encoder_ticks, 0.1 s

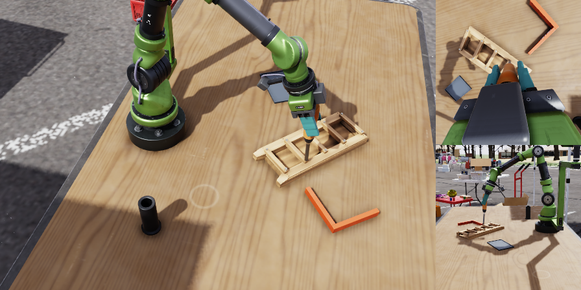R joints 15 8 4 112 1 46 -31, 430 -52 185, 38 8 -92, 0 -100 -9, 39. Camera 374 -795 888, -16 65 -74, 97 24 1
2221,2144,2095,3321,2064,2569,1694,39

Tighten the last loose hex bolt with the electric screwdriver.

2316,2113,2101,3402,2283,2523,1479,29
